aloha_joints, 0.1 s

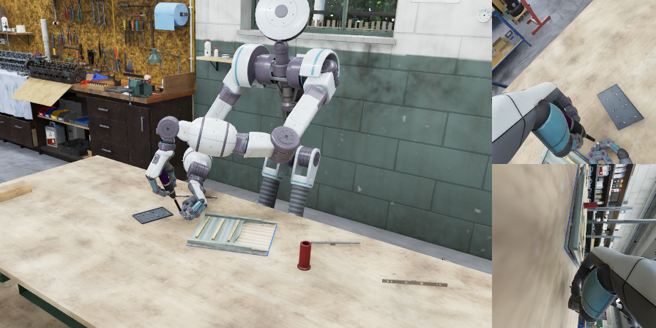R joints 25 33 -39 106 9 -25 -40, 675 -87 781, 83 -13 -55, 22 97 10, 0, tips 25 50 133, 28 66 135, 9 54 84. L joints 76 8 -60 73 45 -95 39, 746 -102 934, -43 12 -90, -88 19 44, 23, tips 21 -30 153, 32 -74 154, 7 -74 154. Torso joints 526. Base. Camera 1916 1053 1608, -78 -53 -33, -56 82 3
[1.327, 0.137, -1.056, 1.278, 0.791, -1.653, 0.688, 0.20, 0.021, -0.030, 0.153, 0.032, -0.074, 0.154, 0.007, -0.074, 0.154, 0.441, 0.568, -0.683, 1.841, 0.154, -0.440, -0.697, 0.00, 0.025, 0.050, 0.133, 0.028, 0.066, 0.135, 0.009, 0.054, 0.084, 0.526, 0.000, 0.000, 0.000]

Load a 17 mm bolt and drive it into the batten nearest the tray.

[1.322, 0.139, -1.057, 1.286, 0.788, -1.654, 0.693, 0.07, 0.024, -0.066, 0.141, 0.030, -0.057, 0.148, 0.007, -0.055, 0.144, 0.439, 0.568, -0.683, 1.842, 0.153, -0.440, -0.697, 0.00, 0.025, 0.053, 0.131, 0.029, 0.063, 0.134, 0.009, 0.054, 0.084, 0.526, 0.000, 0.000, 0.000]
